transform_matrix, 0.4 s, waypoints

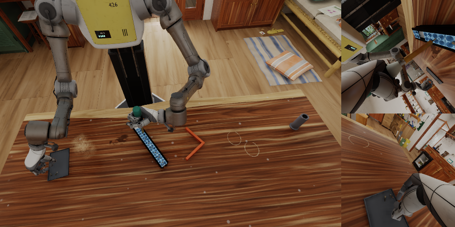R 630 -363 40, -6 4 -100, 71 -70 -7, 0, tips 18 39 122, 19 62 124, 7 47 80, -11 43 71. L 542 36 193, 51 -86 -3, 86 51 3, 0, tips 22 -64 116, 22 -41 73, 6 -40 72, -10 -37 66. Base. Camera 954 203 869, -56 4 -83, 11 99 -2
right matrix: 0.705 0.707 -0.058 0.630 0.709 -0.704 0.044 -0.363 -0.010 -0.072 -0.997 0.040; gripper: 0.000; thumb: 0.018 0.039 0.122; index: 0.019 0.062 0.124; middle: 0.007 0.047 0.080; ring: -0.011 0.043 0.071
left matrix: 0.010 0.861 0.509 0.542 0.046 0.508 -0.860 0.036 -0.999 0.032 -0.034 0.193; gripper: 0.000; thumb: 0.022 -0.064 0.116; index: 0.022 -0.041 0.073; middle: 0.006 -0.040 0.072; ring: -0.010 -0.037 0.066
base: 0.000 0.000 0.000

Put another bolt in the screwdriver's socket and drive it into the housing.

right matrix: 0.802 0.597 0.022 0.640 0.592 -0.799 0.109 -0.379 0.082 -0.075 -0.994 0.036; middle: 0.007 0.046 0.080
left matrix: 0.007 0.861 0.509 0.542 0.051 0.508 -0.860 0.036 -0.999 0.032 -0.040 0.194; thumb: 0.024 -0.071 0.111; index: 0.023 -0.047 0.062; middle: 0.007 -0.050 0.064; ring: -0.011 -0.045 0.059
